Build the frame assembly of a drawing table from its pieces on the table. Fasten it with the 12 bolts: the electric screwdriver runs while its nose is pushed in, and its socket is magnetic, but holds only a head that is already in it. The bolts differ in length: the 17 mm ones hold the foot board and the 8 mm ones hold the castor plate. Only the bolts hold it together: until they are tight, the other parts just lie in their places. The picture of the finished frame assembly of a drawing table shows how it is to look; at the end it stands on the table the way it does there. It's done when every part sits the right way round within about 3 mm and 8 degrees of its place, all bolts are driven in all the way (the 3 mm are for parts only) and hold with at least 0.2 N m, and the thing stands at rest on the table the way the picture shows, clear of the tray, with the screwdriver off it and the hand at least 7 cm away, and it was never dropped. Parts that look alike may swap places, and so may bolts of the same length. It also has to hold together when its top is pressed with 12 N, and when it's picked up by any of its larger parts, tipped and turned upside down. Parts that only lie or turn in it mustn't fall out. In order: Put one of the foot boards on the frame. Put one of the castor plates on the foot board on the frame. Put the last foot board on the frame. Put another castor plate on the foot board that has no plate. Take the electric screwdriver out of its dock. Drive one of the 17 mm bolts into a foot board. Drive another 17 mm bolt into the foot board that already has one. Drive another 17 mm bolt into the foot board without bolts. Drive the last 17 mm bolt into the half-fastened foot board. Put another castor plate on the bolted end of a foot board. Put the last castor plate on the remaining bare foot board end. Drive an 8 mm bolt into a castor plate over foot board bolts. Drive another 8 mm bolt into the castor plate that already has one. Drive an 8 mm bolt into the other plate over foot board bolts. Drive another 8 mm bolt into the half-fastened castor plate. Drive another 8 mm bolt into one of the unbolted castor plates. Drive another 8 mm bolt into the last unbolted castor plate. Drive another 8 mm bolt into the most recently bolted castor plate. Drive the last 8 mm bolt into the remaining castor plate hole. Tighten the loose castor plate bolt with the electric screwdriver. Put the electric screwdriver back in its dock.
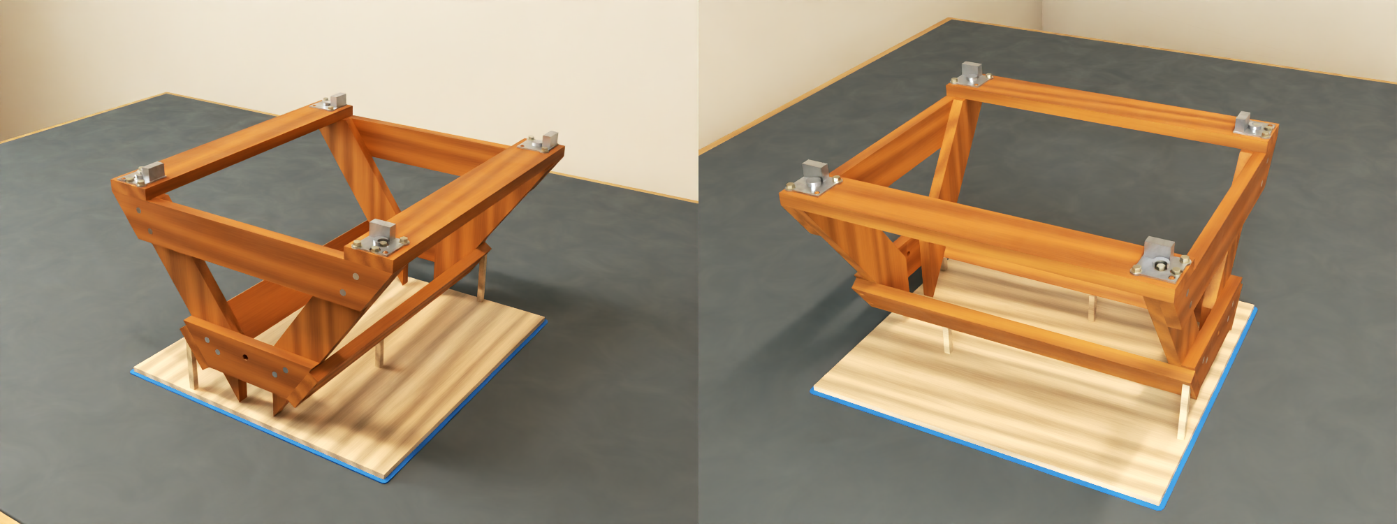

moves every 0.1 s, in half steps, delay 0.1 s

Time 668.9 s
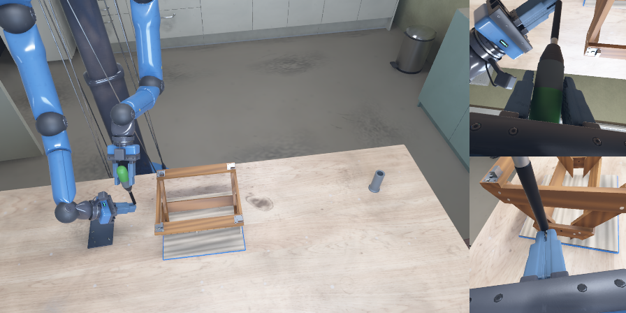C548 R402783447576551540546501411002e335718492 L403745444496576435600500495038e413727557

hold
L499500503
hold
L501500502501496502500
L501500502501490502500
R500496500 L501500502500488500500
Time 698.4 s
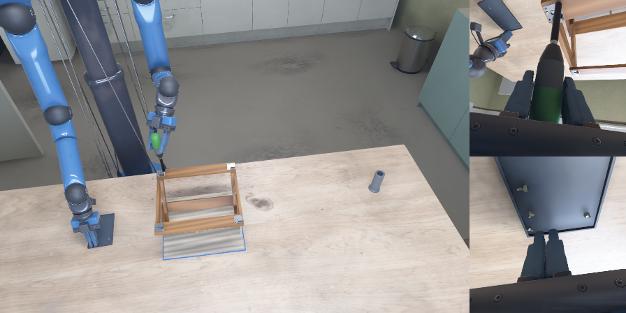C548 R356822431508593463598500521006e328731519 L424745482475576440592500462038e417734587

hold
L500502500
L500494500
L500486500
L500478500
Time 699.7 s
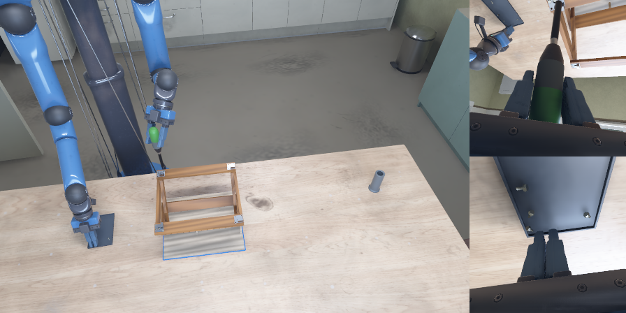C548 R357822431508593463598500521006e328731519 L424738482475576440592501462038e418733583

hold
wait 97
R500494504501492502500
R500488511504482505500
R499488520506464510500
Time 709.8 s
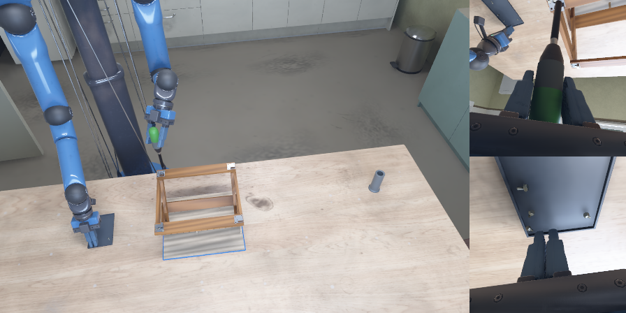C548 R357821431508593464597501525006e327731520 L424738482475576440592501462038e418733583

R499494529508446514500
R498498533509436516500
R498498531509432516500
R497498529506430515500
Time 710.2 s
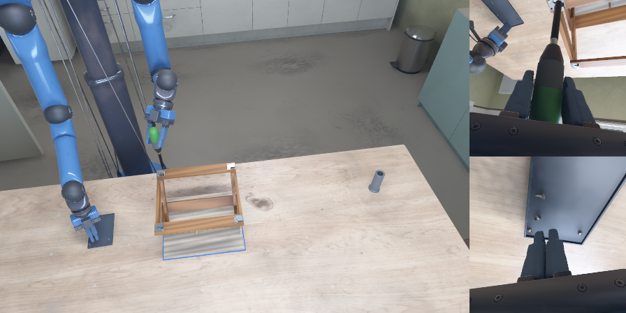C548 R356820437511596474577508563006e326732522 L424738482475576440592501462038e418733583

R498498527505430513500
R499500529507430512500
R498498527506430510500
R497496525506430509500 L501498502
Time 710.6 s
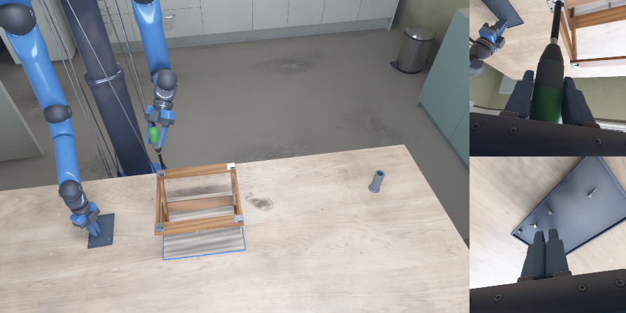C548 R356820444513598487527509596006e326732522 L424738482475576440592501462038e418733583

R497496525505430507500
R497496525504430505500
R497496525504428505500
R496496527506428504500
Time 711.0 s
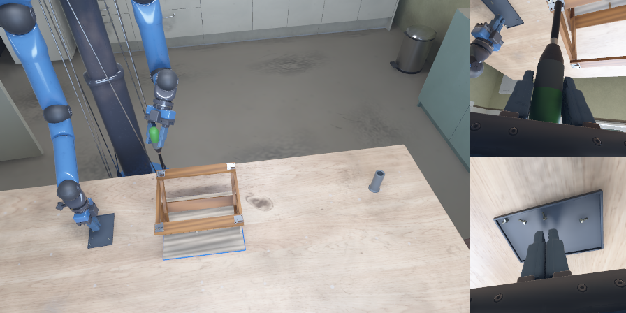C548 R355819450513599498473505596006e326732522 L424738482475576440592501462038e418733583

R496496527505430502500
R495496526507430501500
R495494526507428501500
R496494523506430500500
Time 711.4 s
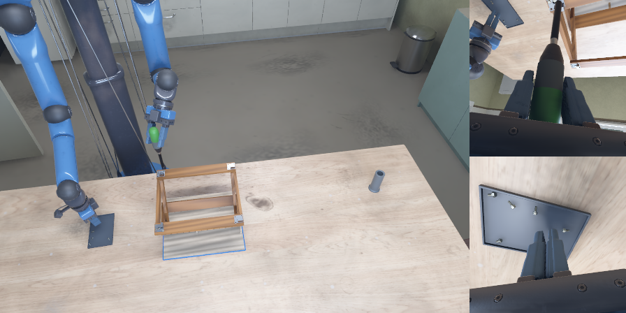C548 R355818455510599509432501573006e326731521 L424738482475576440592501462038e418733583

R495496526508430499500
R493496526510430498500
R493496526512430497500
R493506525512438497500
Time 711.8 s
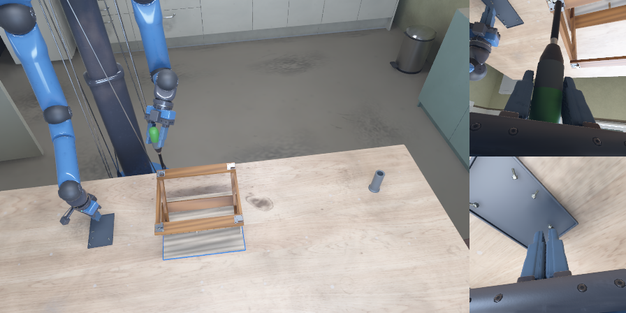C548 R353817460504598519404499528006e327731520 L424738482475576440592501462038e418733583

R494518522510450498500
R496524512506472498500
R500524504502490499500
R500514500
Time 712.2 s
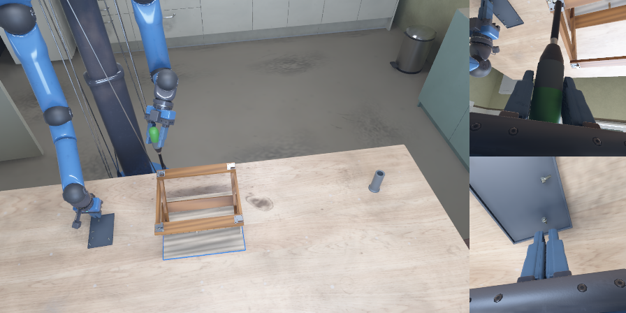C548 R353821464499597526400500497006e328730517 L424738482475576440592501462038e418733583

hold
R498500501
hold
hold
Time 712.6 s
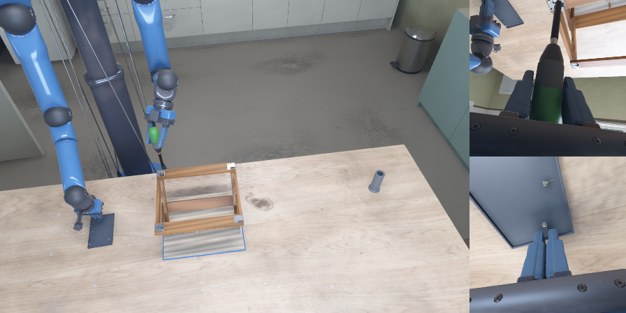C548 R352823464499597526400500497006e329730516 L424738482475576440592501462038e418733583

hold
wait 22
R500500500
R500504500
R500508500500498500500
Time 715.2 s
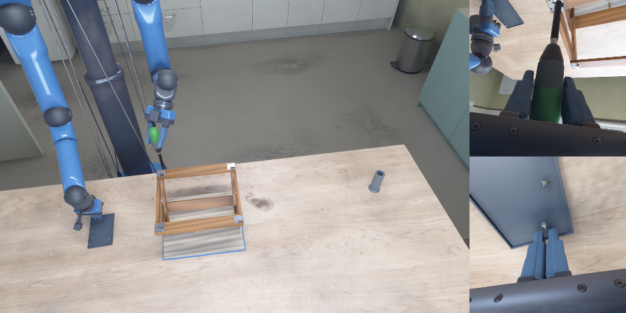C548 R352823464499597526400500497006e329730516 L424738482475576440592501462038e418733583

R500508500
R500506500
R500506500
R499504503
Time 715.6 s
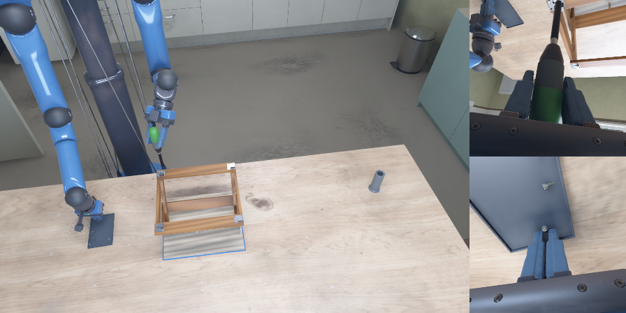C548 R353825464499597526400500496006e329730515 L424738482475576440592501462038e418733583

R499502503
R499502503500500500494
hold
hold
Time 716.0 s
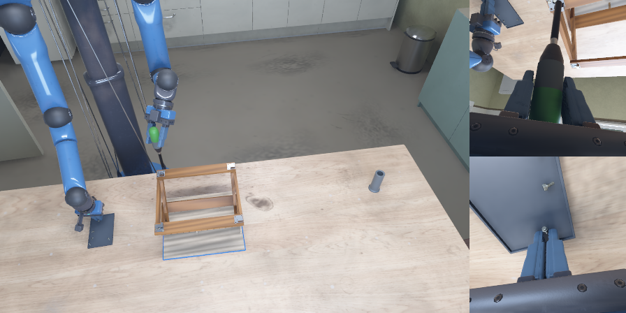C548 R353825464499597526400500496004e329730515 L424738482475576440592501462038e418733583

hold
hold
hold
hold
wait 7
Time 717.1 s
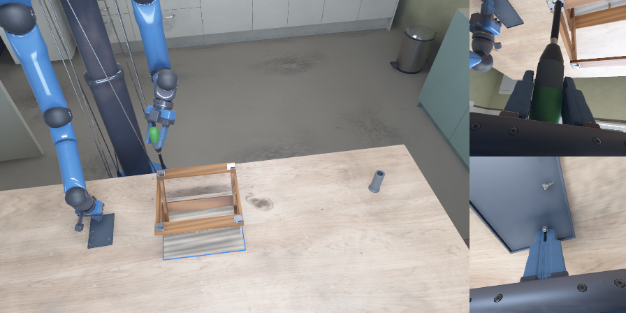C548 R353825464499597526400500496002e329730515 L424738482475576440592501462038e418733583

hold
hold
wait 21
R498494501
R501482502500502500500
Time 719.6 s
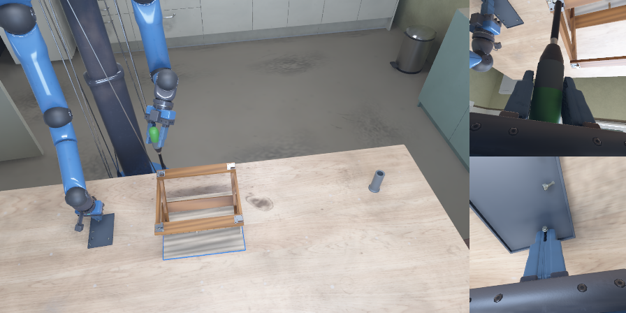C548 R352824464499597526400500496002e329730515 L424738482475576440592501462038e418733583

R506470500503518503500
R513462499509538507500
R519464499513556512500
R523474499516564513500
